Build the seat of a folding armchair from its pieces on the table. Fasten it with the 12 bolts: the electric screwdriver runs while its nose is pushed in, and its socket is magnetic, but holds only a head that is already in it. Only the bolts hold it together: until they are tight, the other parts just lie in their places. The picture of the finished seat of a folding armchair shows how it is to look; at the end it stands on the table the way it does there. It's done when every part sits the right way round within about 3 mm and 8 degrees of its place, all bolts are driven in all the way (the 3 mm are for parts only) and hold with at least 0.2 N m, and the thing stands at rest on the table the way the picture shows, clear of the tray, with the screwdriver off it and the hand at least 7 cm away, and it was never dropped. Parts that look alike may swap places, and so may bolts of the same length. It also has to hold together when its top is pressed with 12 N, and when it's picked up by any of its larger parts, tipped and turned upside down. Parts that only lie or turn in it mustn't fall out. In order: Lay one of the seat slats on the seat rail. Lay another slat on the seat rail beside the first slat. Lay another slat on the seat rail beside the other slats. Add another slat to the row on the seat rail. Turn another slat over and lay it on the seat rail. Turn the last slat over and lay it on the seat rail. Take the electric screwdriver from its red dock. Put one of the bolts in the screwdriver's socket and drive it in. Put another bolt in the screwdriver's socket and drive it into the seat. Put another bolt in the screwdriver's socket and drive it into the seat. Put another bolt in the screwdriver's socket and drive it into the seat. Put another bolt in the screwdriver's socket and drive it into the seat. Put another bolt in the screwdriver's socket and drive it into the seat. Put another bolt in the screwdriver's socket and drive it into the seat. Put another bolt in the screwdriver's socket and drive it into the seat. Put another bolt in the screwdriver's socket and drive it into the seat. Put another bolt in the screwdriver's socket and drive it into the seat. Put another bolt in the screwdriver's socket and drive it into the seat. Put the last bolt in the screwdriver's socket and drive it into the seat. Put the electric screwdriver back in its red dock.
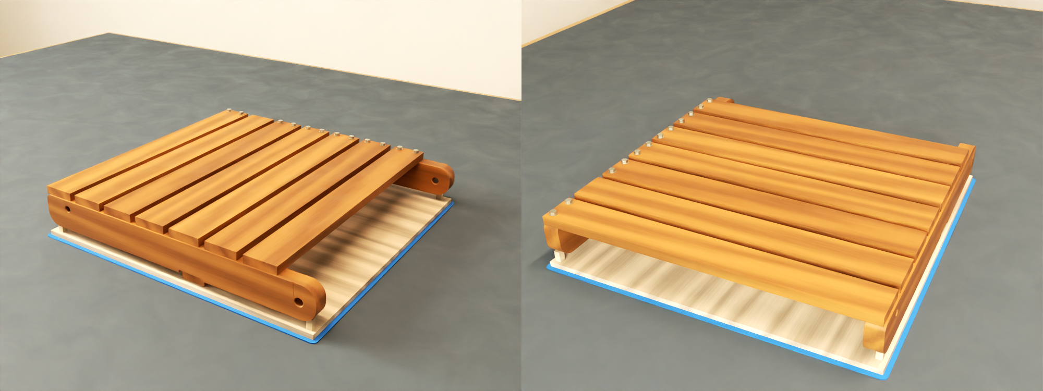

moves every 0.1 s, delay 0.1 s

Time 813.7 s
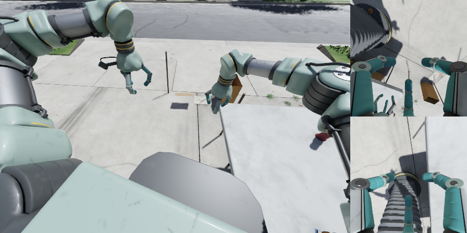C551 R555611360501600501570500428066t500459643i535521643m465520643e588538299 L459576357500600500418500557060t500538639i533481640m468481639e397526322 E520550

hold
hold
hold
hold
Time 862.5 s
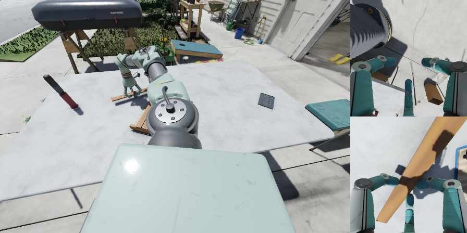C550 R425638415501600500546500411037t500470633i520515631m480515631e477556373 L389577158500600500467500406060t500538639i533481640m468481639e438527106 E415550

R500477493498496500500
R497471481495491501500
R495470466491486502500
R493472455489481503500
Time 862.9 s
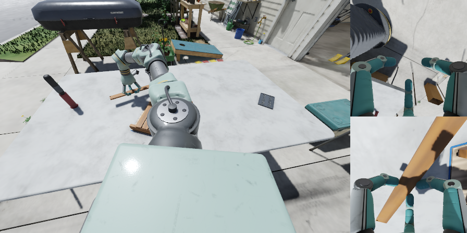C550 R425631413501600497551497414037t500470633i520515631m480515631e479553374 L389577158500600500467500406060t500538639i533481640m468481639e438527106 E415550

R491475449487478503500
R489476447486477504500
R488477446486478506500
R487477446486478507500
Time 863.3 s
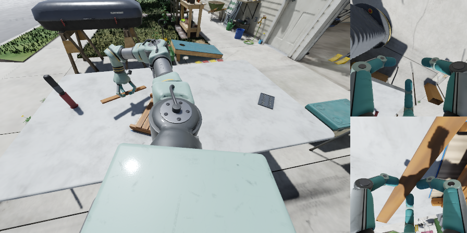C550 R421621395499598482572488432037t500470633i520515631m480515631e484550375 L389577158500600500467500406060t500538639i533481640m468481639e438527106 E415550

R488477446486478508500
R489477447486478509500
R490476447486479510500
R490474446486479511500
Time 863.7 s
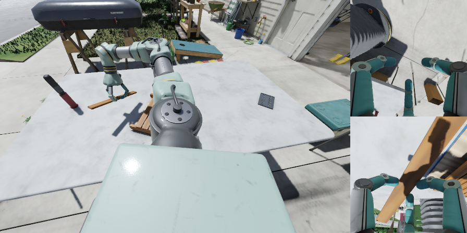C550 R416613374497593464590486458037t500470633i519515631m480515631e485549375 L389577158500600500467500406060t500538639i533481640m468481639e438527106 E415550

R490474447486480512500
R491475448487480513500e494496499
R491476448487481513500 L502498501502500500500
R491476446487482514500 L504496505505499500500
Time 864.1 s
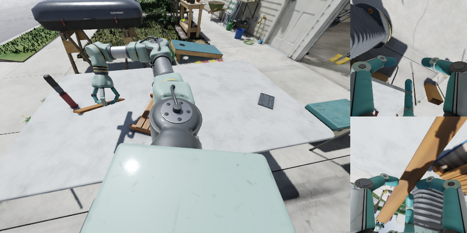C550 R412604354496585447599496486037t500470633i519515631m480515631e484549375 L389577158500600500467500406060t500538639i533481640m468481639e438527106 E415550

R491478444487483515500 L507494512511498499500
R490479444487483517500 L510491520518497498500
R489479444487483518500 L512487526523496498500
R490479443487484518500 L515486531525496497500t500500501i500500501m499500501
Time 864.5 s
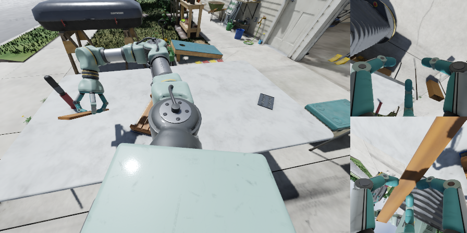C550 R408597333495574433599515509037t500470633i519515631m480515631e481550374 L391576162501599513469512406060t500538639i533481640m468481639e440530105 E415550

R491478443487485518500e484501496 L515485533526496497500
R492478445487486519500 L516485532527496496500
R491477446487487520500 L515484531528496496500
R490476447487488521500 L515485531527496495500t500500501
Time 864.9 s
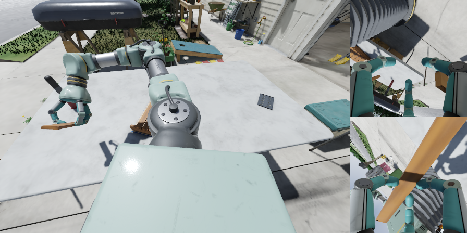C550 R404590312494560420588540524037t500470633i519515631m480515631e476551373 L396571175503590544475544414061t500538640i533481640m467481640e443536101 E415550

R489475446487489521500e477505492 L514486532527497495500
R489477447487490521500 L514487533527497495500e507521494
R490478446487491522500e474508490 L515488535527497494500
R491479445487492523500 L515489535527497494500e505522497
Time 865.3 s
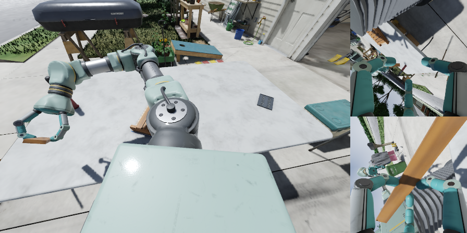C550 R400582293493546412572563528036t500470633i519515631m480515631e468554371 L401567187505572569481569430061t500539641i533481640m467481640e447544098 E415550

R491476445488493523500e471512486 L516488535527498494500
R490477446488494523500 L516487535527498494500e502518499
R488477447488495524500e467515480 L516487535527498494500
R488481448487496523500 L515490534527499494500e494529504
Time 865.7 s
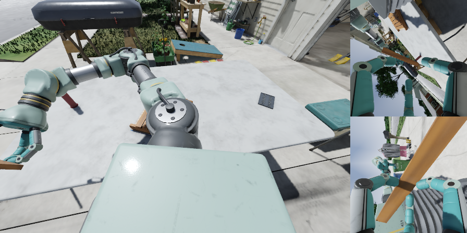C550 R395570270492527404543588521036t500470633i519515631m480515631e458556366 L407558202507539592491592461061t500539641i533481640m467481640e449548096 E415550

R488476449487497524500 L512487534525499494500
R490480449488498523500 L510492534522499494500
R492482456490499519500 L508493535515499496500
R496486468493499513500 L507493534508500498500
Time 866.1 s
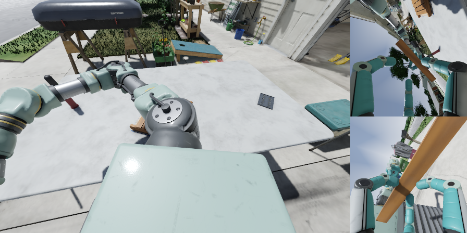C550 R390563250492508401513599507036t500470633i519515631m480515631e445565356 L411555215507508599499600493061t500539641i533481640m467481640e445559099 E415550

R499491483496500508500 L506495530503500500500
R501495493 L505497523
L503498514
hold
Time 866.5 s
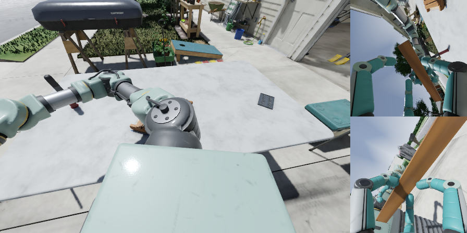C550 R388559241492501400500600501036t500470633i519515631m480515631e440569351 L413553226507500600501600500061t500539641i533481640m467481640e437562105 E415550

R501499500 L501499501
hold
hold
hold
hold
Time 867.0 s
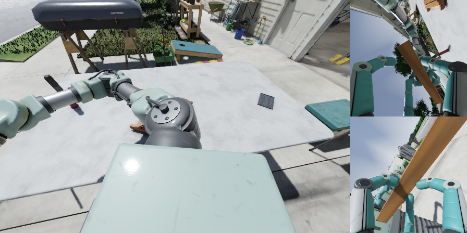C550 R388559240492501400500600501036t500470633i519515631m480515631e440569351 L413553228507500600500600500061t500539641i533481640m467481640e436561106 E415550

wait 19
L499499501
Ri498494498 L493499502
L484499504499500500500
L474499506498500500500
L467499509498500500500
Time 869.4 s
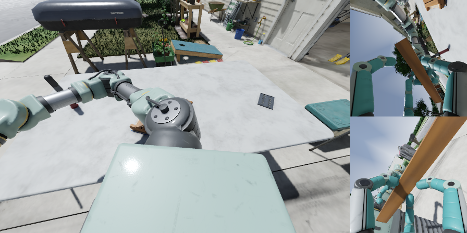C550 R388559240492501400500600501036t500470633i519515631m480515631e440569351 L410553229507501600500600499061t500539641i533481640m467481640e434562107 E415550

Ri497495498 L462500510498500500500
L462499511498500500500
L465498511
L474497513499499500500
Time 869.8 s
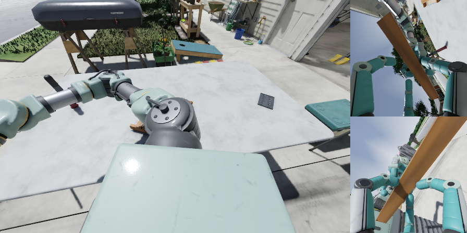C550 R388559240492501400500600501036t500470633i519515631m480515631e440569351 L396554232507503600500600497061t500539641i533481640m467481640e427561114 E415550

L487498513499499500500
L498498514
L502499514
L503499513
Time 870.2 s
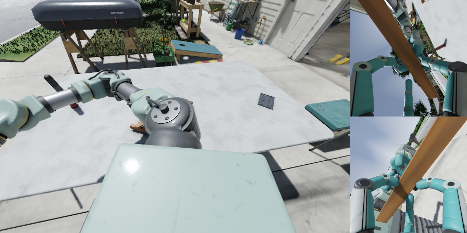C550 R389559240492501400500600501036t500470633i519515631m480515631e440569351 L389553237507504600501600496061t500539641i533481640m467481640e422560119 E415550

L501499510
L501499506
hold
hold
